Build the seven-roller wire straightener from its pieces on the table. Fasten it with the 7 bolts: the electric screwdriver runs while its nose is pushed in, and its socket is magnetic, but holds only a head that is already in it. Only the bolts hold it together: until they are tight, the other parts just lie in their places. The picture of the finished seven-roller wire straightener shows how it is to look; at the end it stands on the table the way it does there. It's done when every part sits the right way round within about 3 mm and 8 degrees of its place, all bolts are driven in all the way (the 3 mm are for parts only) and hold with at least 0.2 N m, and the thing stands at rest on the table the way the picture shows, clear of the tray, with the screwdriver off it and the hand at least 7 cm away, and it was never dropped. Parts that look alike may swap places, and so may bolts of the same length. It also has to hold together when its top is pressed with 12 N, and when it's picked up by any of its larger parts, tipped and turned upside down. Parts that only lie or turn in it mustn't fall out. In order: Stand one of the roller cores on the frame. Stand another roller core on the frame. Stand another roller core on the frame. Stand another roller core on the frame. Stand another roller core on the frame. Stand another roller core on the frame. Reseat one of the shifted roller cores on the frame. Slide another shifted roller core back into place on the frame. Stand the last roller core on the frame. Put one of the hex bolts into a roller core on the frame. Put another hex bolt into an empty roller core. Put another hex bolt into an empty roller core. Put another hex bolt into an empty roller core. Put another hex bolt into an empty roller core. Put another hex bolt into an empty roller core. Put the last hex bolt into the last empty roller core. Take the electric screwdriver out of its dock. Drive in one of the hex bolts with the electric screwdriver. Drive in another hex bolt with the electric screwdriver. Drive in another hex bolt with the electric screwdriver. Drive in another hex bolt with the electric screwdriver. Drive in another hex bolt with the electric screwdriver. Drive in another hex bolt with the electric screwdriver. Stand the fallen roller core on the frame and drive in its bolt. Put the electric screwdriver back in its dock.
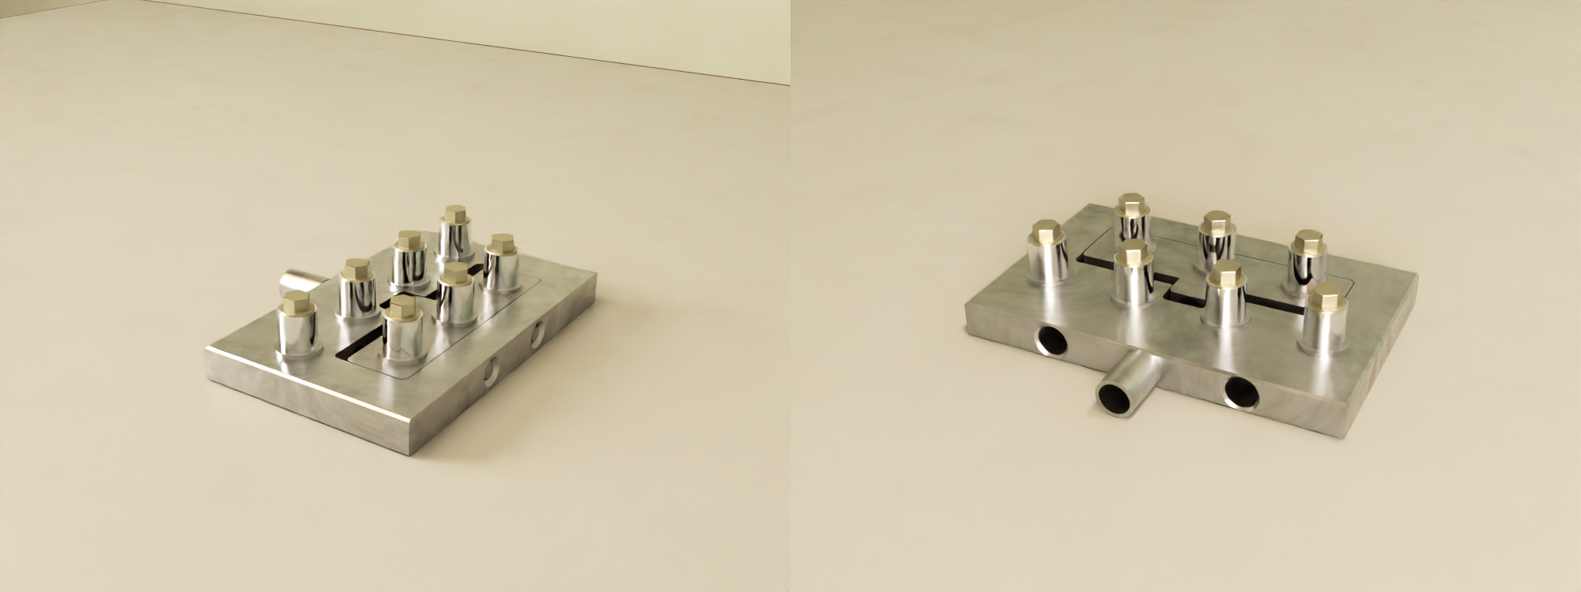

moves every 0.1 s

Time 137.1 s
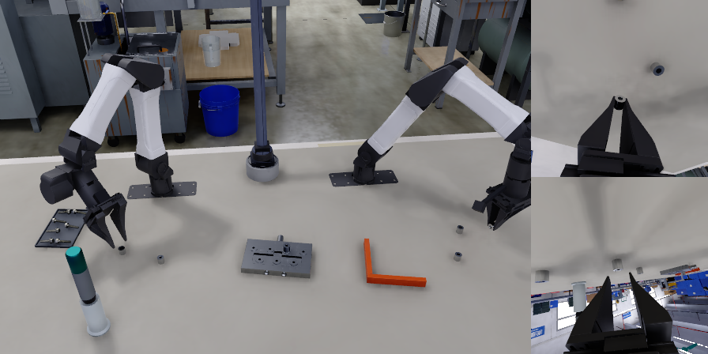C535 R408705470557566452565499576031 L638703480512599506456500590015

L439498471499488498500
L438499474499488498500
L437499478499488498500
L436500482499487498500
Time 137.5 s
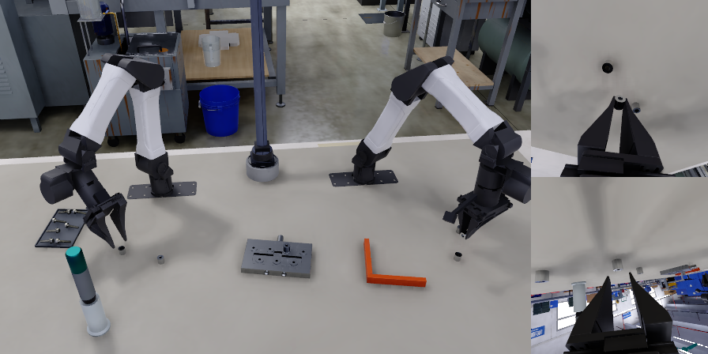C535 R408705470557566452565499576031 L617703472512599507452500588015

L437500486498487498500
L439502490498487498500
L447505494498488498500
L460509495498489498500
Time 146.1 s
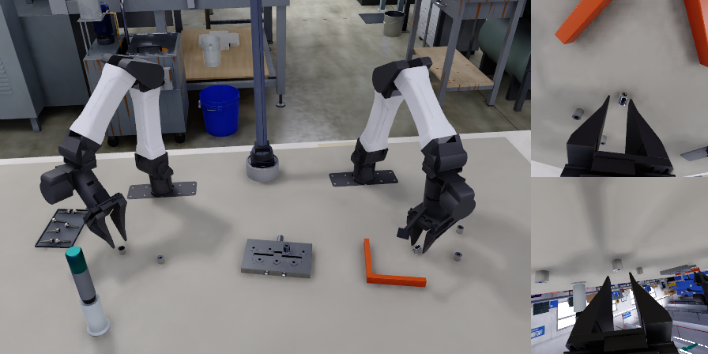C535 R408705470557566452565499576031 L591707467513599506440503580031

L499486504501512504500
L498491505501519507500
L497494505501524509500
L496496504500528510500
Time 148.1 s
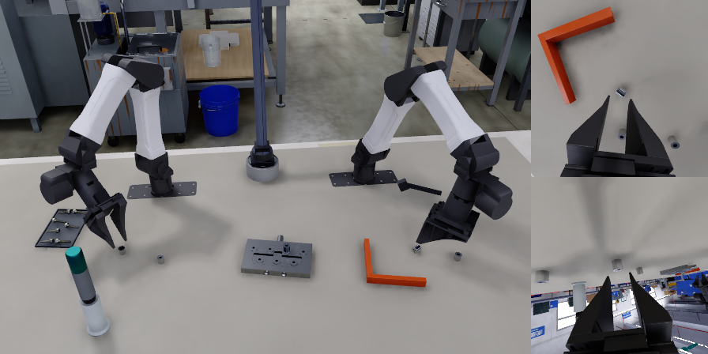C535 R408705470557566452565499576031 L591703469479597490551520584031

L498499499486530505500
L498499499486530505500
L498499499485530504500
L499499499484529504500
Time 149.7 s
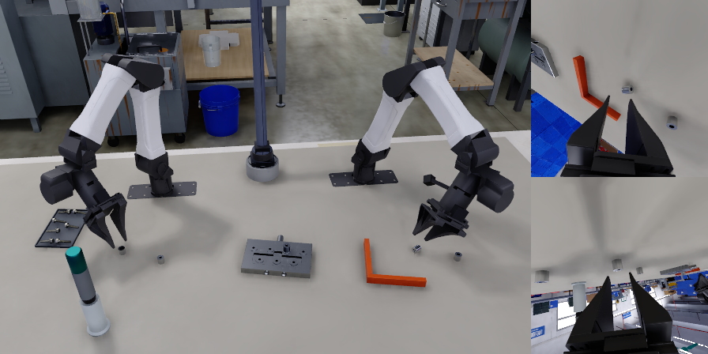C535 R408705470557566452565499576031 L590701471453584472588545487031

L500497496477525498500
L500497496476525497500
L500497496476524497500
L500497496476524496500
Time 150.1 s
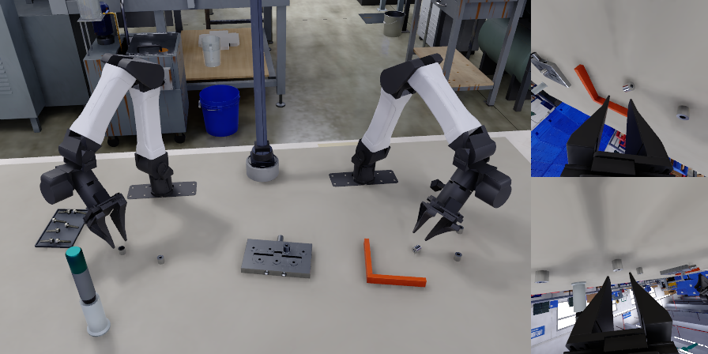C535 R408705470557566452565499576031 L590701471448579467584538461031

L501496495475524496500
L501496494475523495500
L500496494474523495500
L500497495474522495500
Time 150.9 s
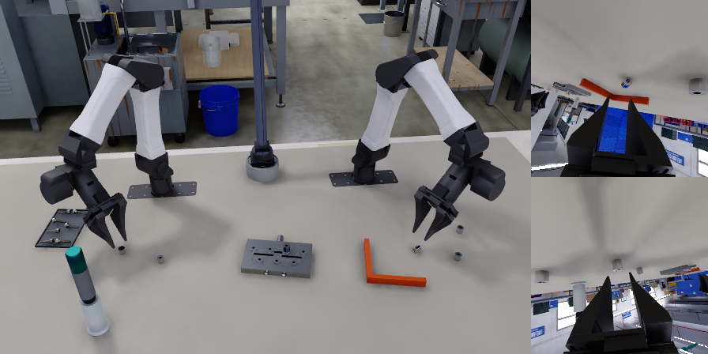C535 R408705470557566452565499576031 L590702472441569458564510424031

L501511493
L501510493
hold
L501504495
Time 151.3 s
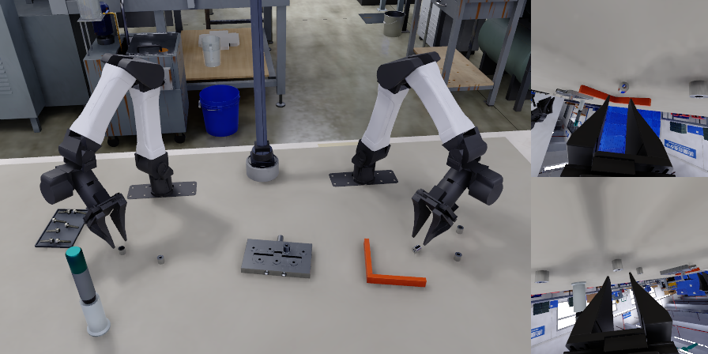C535 R408705470557566452565499576031 L590705471439567457560503420031

hold
hold
hold
hold
hold
L500500498
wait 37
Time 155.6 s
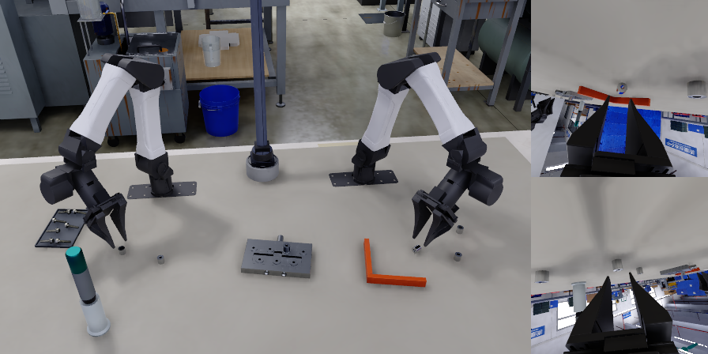C535 R408705470557566452565499576031 L591705470440567456560502420031

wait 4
L499502497
L498505496
L498509496
L499513496
L500513497
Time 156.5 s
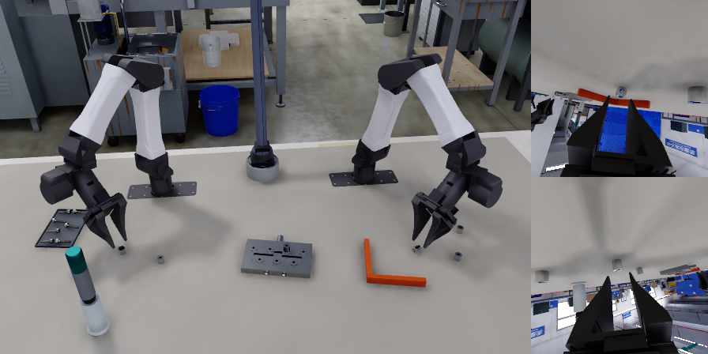C535 R408705470557566452565499576031 L590707470439567457560502420031

L500511497
L501507497
hold
hold
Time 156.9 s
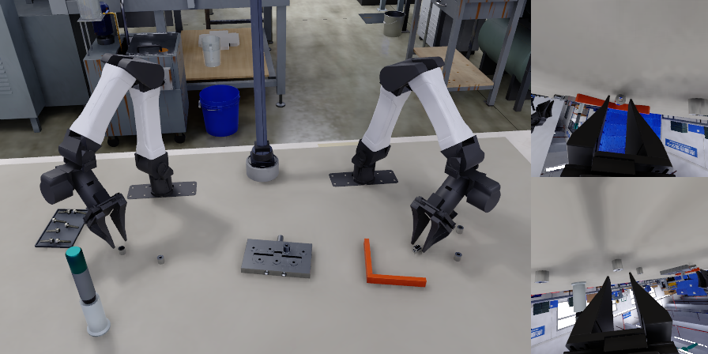C535 R408705470557566452565499576031 L590710470440567457560502420031

hold
hold
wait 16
L499500498499500501495
hold
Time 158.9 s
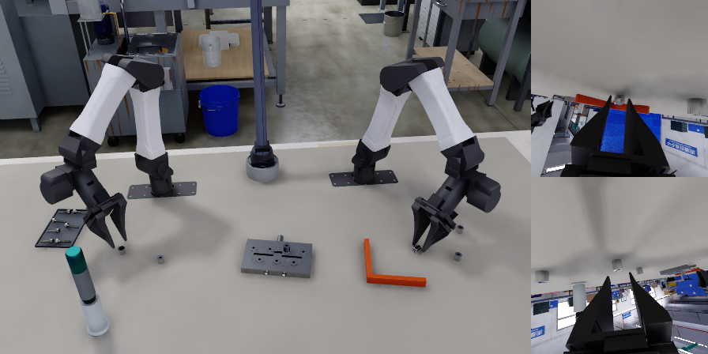C535 R408705470557566452565499576031 L590710470440567456560502420026

L499500498499500501495
hold
L499500498499500501495
hold
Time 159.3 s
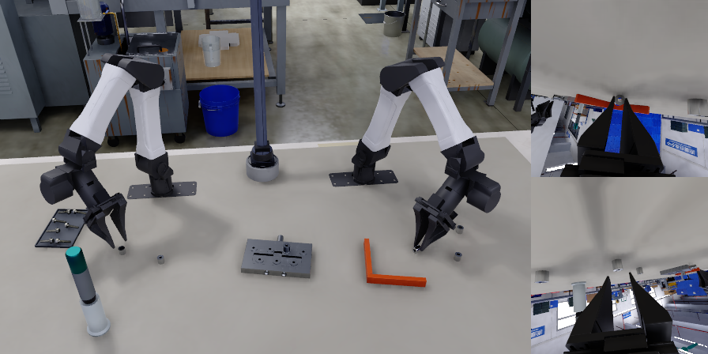C535 R408705470558566452565499576031 L590710470440567456560502420016

L499500498499500500495
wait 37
L500498499
L500496499
L500491498
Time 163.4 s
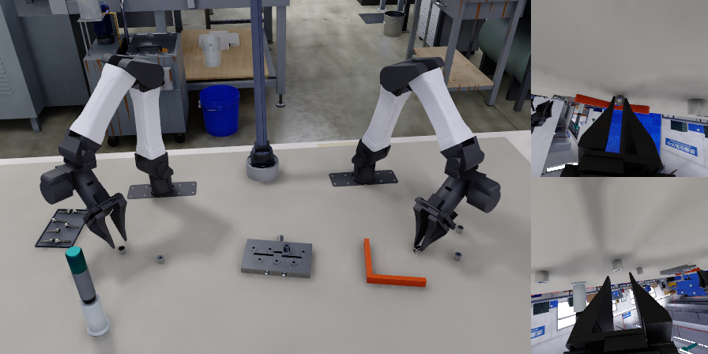C535 R408705470558566452565499576031 L590710470440567456560501420015

L500486498
L499481499500499501500
L496479500502499502500
L491481499507497505500
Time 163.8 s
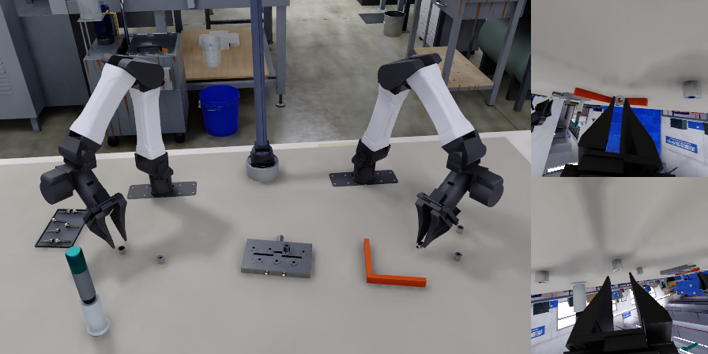C535 R408705470558566452565499576031 L591705468440567455560499420015

L487485498511495507500
L482489496517493509500
L478494496522490511500
L475497496525488511500
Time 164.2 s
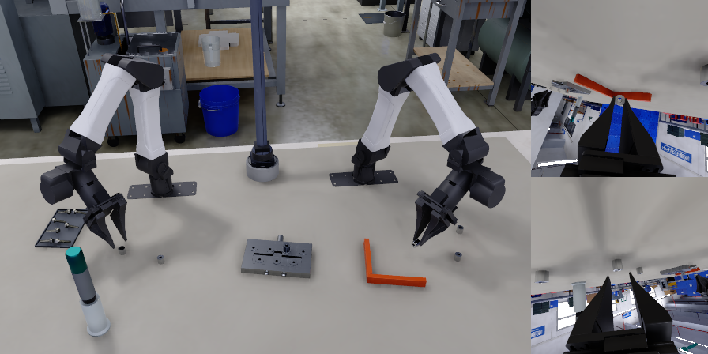C535 R408705470558566452565499576031 L586701465437567460562512423015

L474499497527486511500
L474499498529485511500
L475499497529485510500
L474498498529485509500
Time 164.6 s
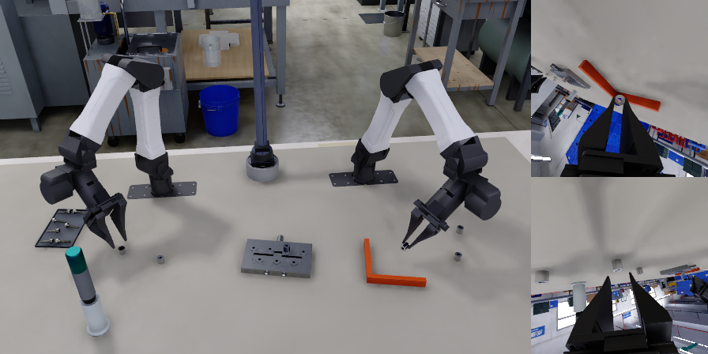C535 R408705470558566452565499576031 L579701462435569469567535435015

L473498499530485508500
L473498499530484507500
L473497500530484506500
L473497500530484505500
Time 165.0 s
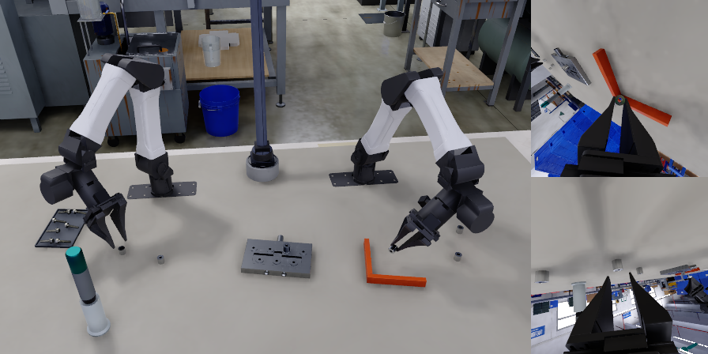C535 R408705470558566452565499576031 L570700460433571479571553453015

L473497501530484504500
L473497501530484502500
L472497502530483501500
L472496502530483500500
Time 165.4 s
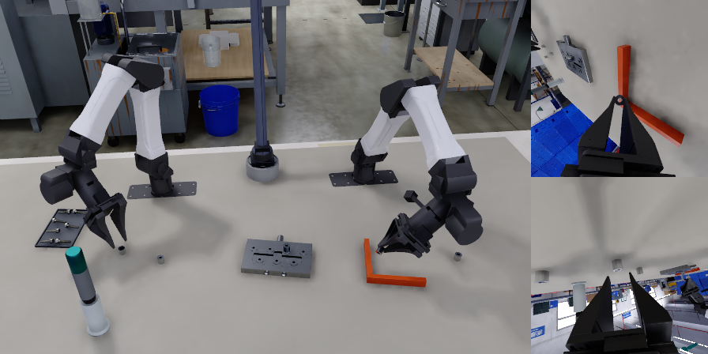C535 R408705470558566452565499576031 L562700459433574489574563476015

L471497502531483500500
L471497502530483499500
L471497503530483498500
L471496504530483497500
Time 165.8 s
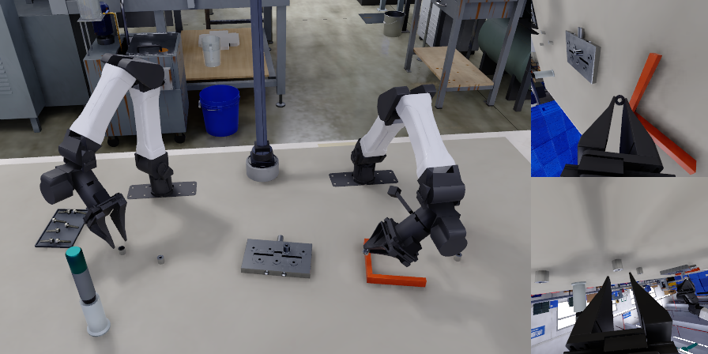C535 R408705470558566452565499576031 L553699459434575499575566501015

L471496504530483496500
L471497505530483495500
L470497506529483494500
L470497507529482492500
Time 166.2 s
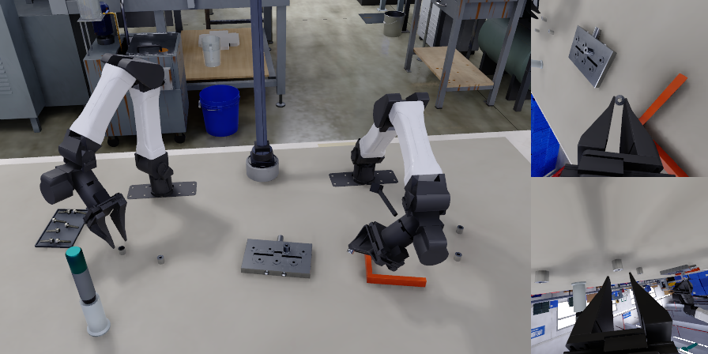C535 R408705470558566452565499576031 L546698459436577507576561523015

L470496507528482491500
L471497507528482490500
L471497508528482489500
L471497508527482489500
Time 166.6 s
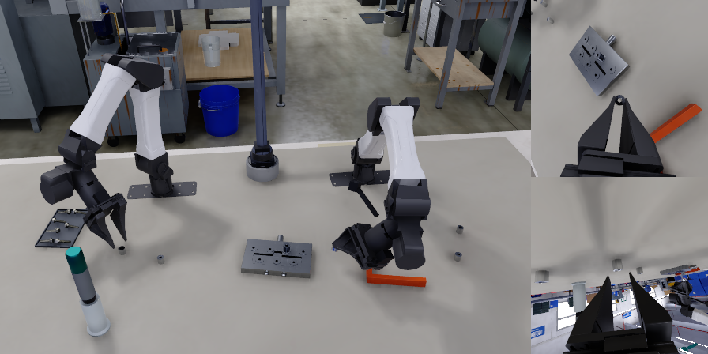C535 R408705470558566452565499576031 L535697460441579518575545549015

L471497509527482488500
L471497509526482487500
L471497510526482486500
L472498510524482485500
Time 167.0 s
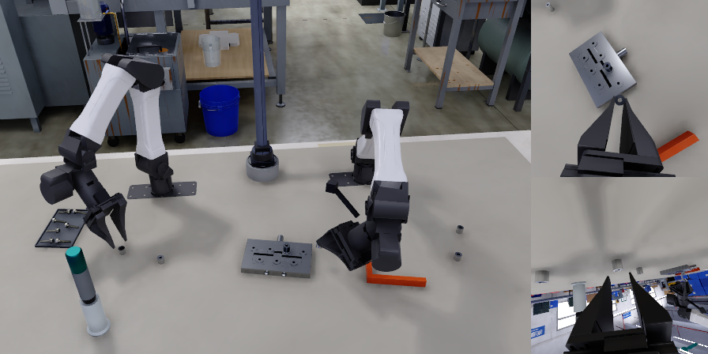C535 R408705470558566452565499576031 L526696463446580527571525566015

L473500510523483485500
L478505509520485486500
L484511507516488489500
L491514505511491491500
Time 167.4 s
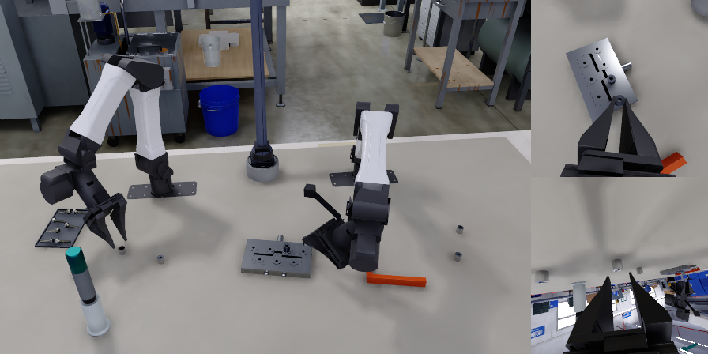C535 R408705470558566452565499576031 L519697465451580534565508576015

L496515503507494494500
L499513501
hold
L501507498
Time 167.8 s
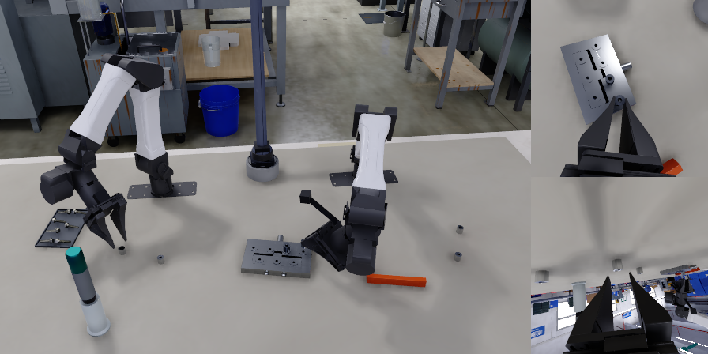C535 R408705470558566452565499576031 L518700466452580537561500579015

hold
hold
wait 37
L500504499
L500505499
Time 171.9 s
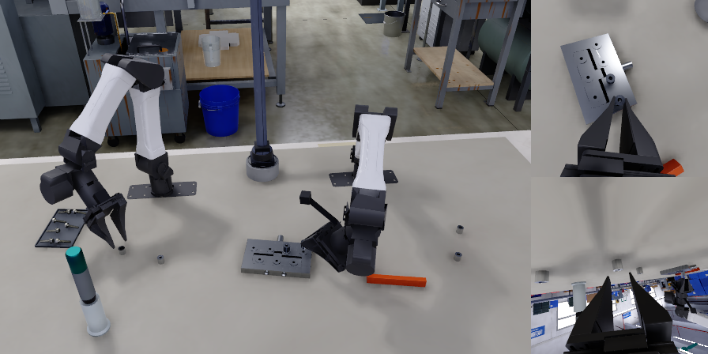C535 R408705470558566452565499576031 L518700466452580536561500579015

L500508500
L499511500
L499512500
L499511499
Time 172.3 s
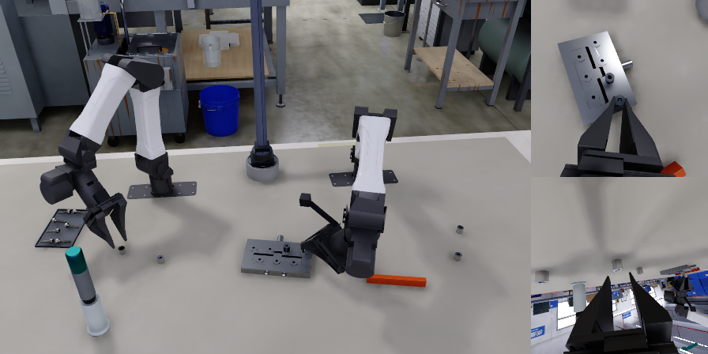C535 R408705470558566452565499576031 L518702467453580537561500579015

L499509498
hold
hold
hold
hold
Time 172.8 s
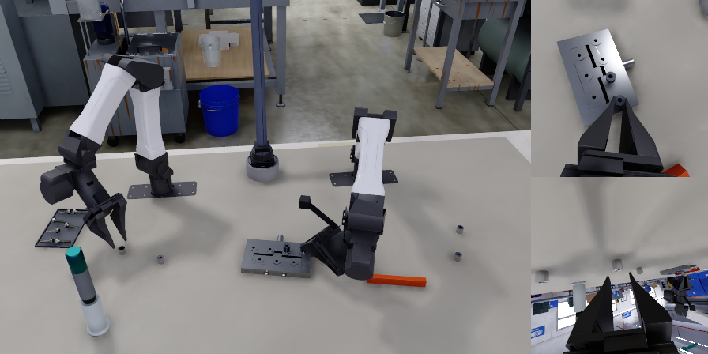C535 R408705470558566452565499576031 L518704466452580536561500579015

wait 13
L500504500
L500505500
L500506501
L500506500
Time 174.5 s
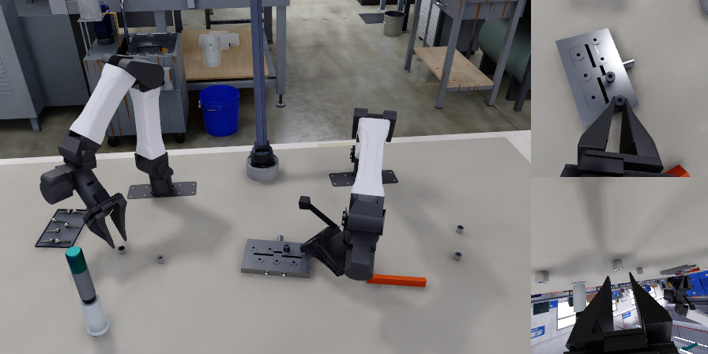C535 R408705470558566452565499576031 L518704467453580537561500579015

L500506500
hold
hold
hold
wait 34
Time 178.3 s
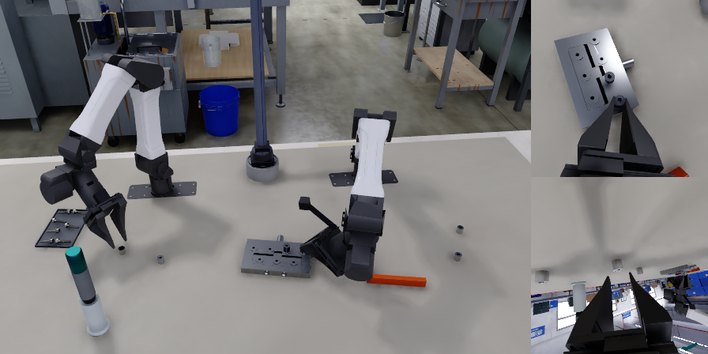C535 R408705470558566452565499576031 L518705467452580537561500579015

hold
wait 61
R501500498 L501504498499500499514
R502502497 L501504498499500499510
R502506497 L501503498
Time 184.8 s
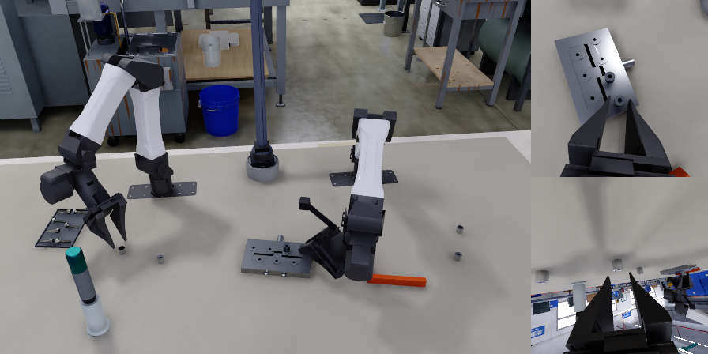C535 R408705470558566452565500576031 L518705467452580537561500579029

R502511497 L501500499
R501513498 L501497499
R500511497 L501491499
R499508496 L502486499500499498500
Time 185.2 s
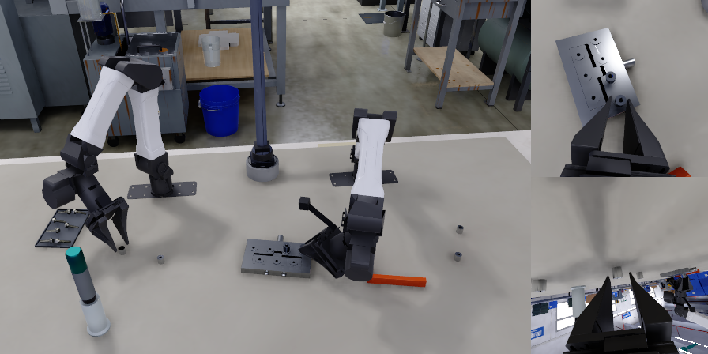C535 R408709470558566452564499577031 L518704466452580536561501579025

L506482499501498496500
L515482497501497493500
L528486493501494488500
L541491490502491482500
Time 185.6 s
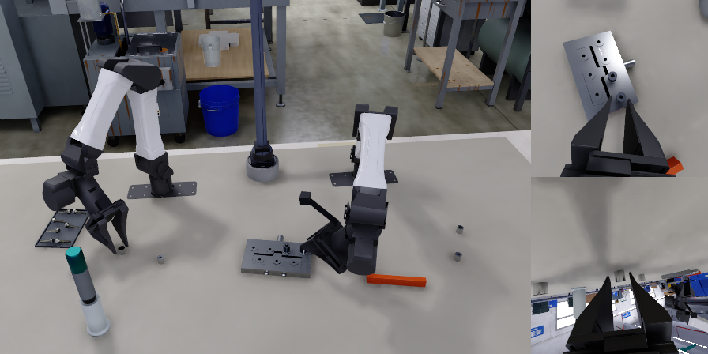C535 R408710470558566452564500577031 L520700464454582534559500581025

R501500499 L553496489502489478500
R501500499499500499500 L559499490502488474500
L564500492502487473500
L565501494502486472500
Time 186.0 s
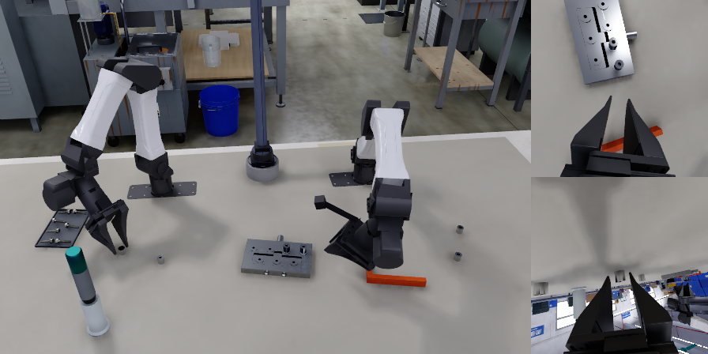C535 R408710470558566451564500576031 L535698460466590529548490587025

L566501496501486471500
L566502498501485471500
L565502501501485471500
L564502504501485472500
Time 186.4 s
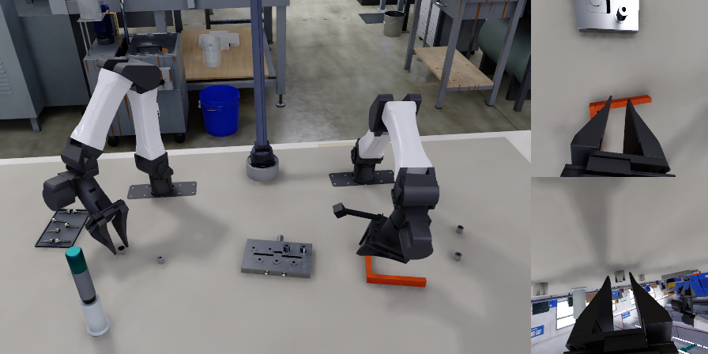C535 R408710470558566451564500576031 L553699458485596525532481593025

L563502507501485472500
L562502509500485472506
L561502510499485472500
L561502510498484472500
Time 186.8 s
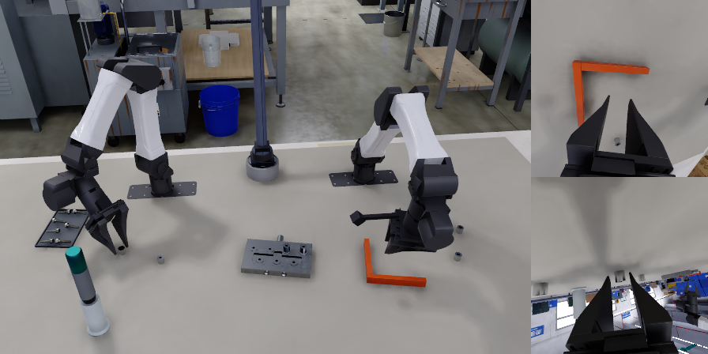C535 R408710470558566451564500576031 L568699460502597526515474595031

L561501510497484472500
L560501511496484472500
L560500513496484472500
L558500515496485472500
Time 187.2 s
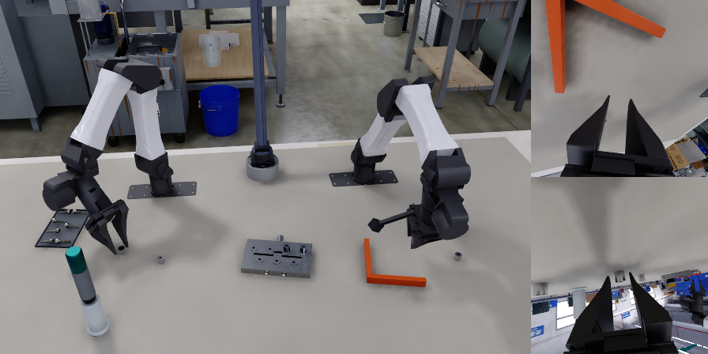C535 R408710470558566451564500576031 L586699465523594527493474596031

L557500516496485471500
L555500519496485471500
L555499521495485471500
L553498523495485471500
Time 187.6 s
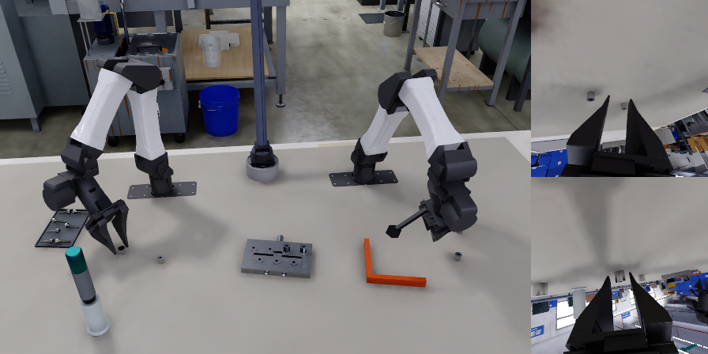C535 R408710470558566451564500576031 L600700472541586530474479594031

L552496524495486470500
L550496525495486470500
L548497525495487471500
L542500523495488473500
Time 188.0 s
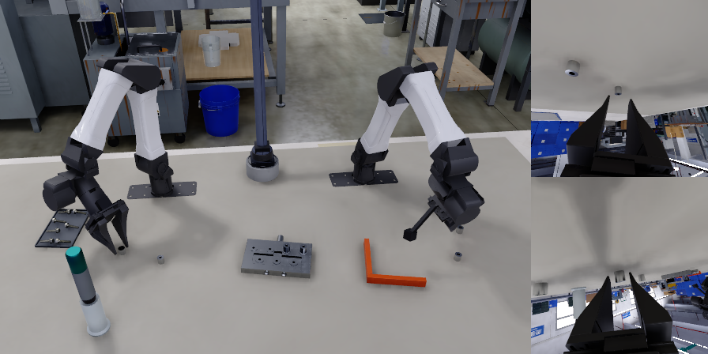C535 R408710470558566451564500576031 L613700481556575536457489590031

L535505517495491477500
L527508510495493482500
L519509502495496487500
L513508497
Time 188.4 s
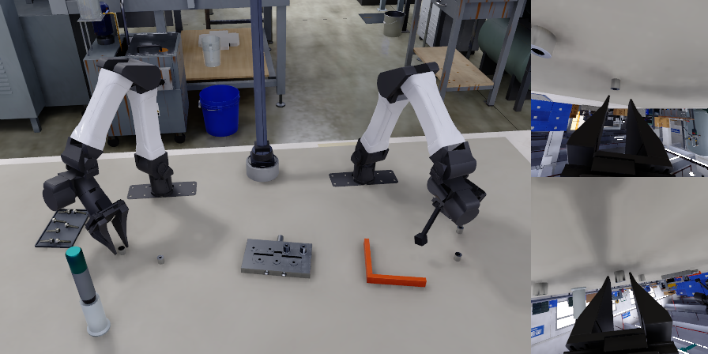C535 R408710470558566451564500576031 L621703487565565539450498586031

hold
L506503496
hold
hold
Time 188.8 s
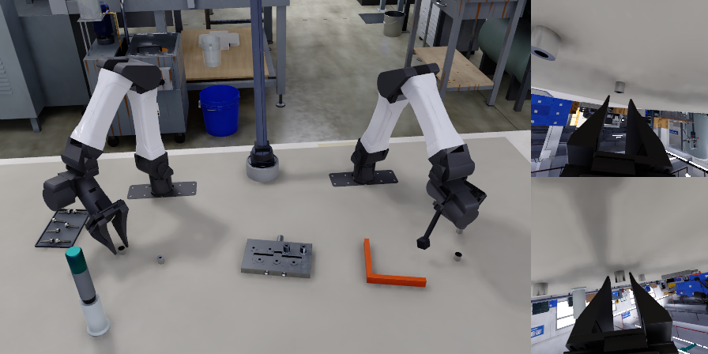C535 R408710470558566451564500576031 L622704487567564538449502586031

L503501499
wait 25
R501499499499500499495
hold
hold
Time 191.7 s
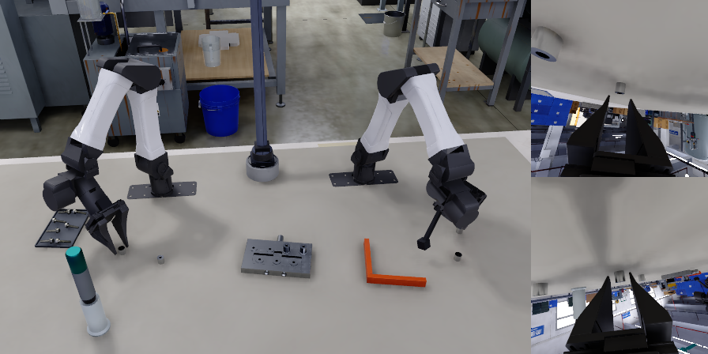C535 R408710470558566451565500576031 L622704486567564537449503586031

hold
R501499498499500499495
hold
R501499498499500499495
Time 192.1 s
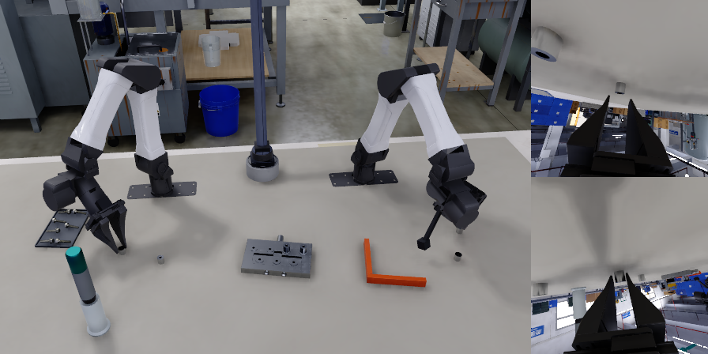C535 R408710470558566451565500576021 L622704486567564537449503586031

hold
R501500498499500499495
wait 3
R501499499499500500495
hold
hold
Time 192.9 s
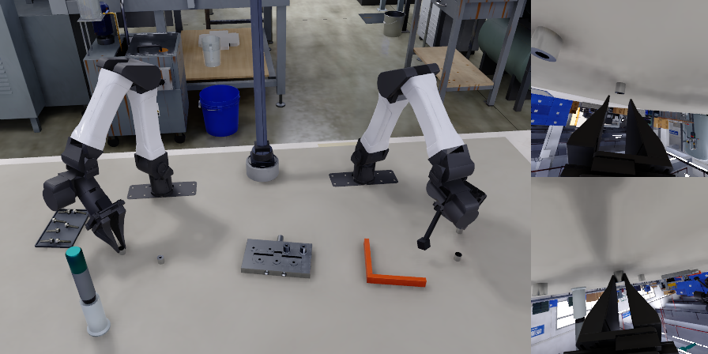C535 R408710470558565451564500577015 L622704486567564537449503586031

hold
hold
hold
hold
hold
hold
hold
hold
hold
R500500499
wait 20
R500498499
R500495499
R501490499
R501485499
R502482500501500499500
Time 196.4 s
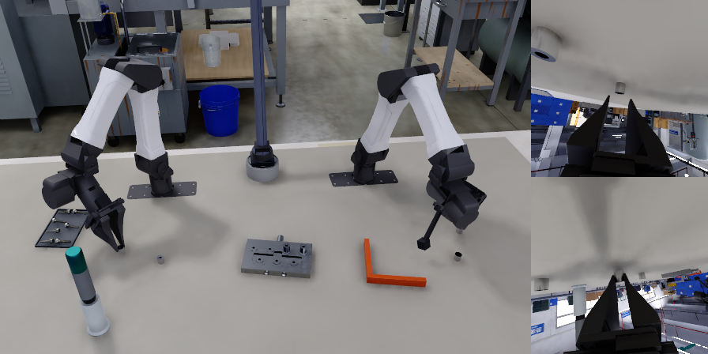C535 R408708469557565450564502577015 L622704486567564538449503586031

R504481501504499499500
R509484502509498499500
R513488504515497500500
R516494506521497502500
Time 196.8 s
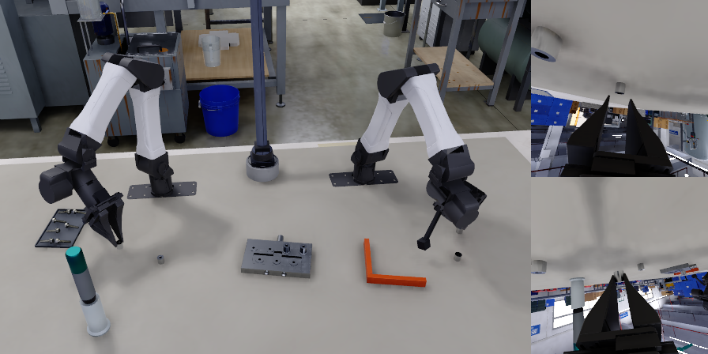C535 R409702467559566454562500579015 L622704486567564538449503586031

R517499508525497504500
R518502509528497507500
R517503510529497509500
R517503511529498512500
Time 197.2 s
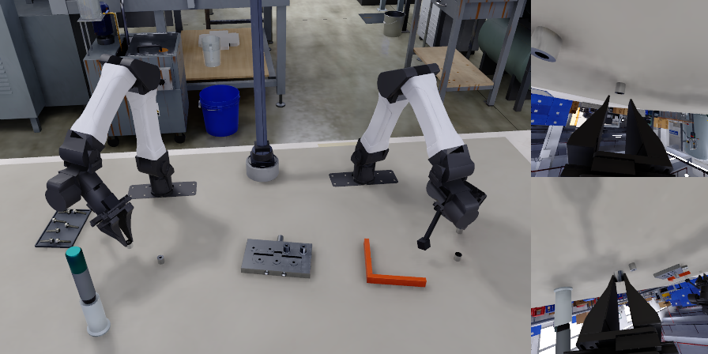C535 R415701466558576472556486582015 L622704486567564537449503586031

R515503513529498514500
R515502514528498516500
R514502514527498517500
R513501514525497519500
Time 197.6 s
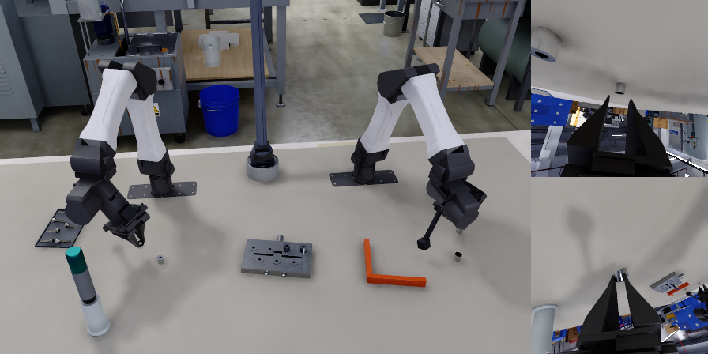C535 R422702467550587495553474580015 L622704486567564537449503586031

R512500513523497521500
R512499513521496523500
R511499513519496524500
R510498513517496525500
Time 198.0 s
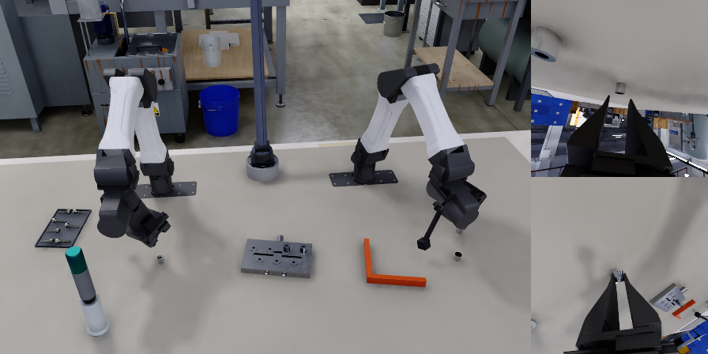C535 R428702469533593515553468579015 L622704486567564537449503586031

R509498512515495527500
R509497512513495528500
R509496511511494528500
R508496511508494529500
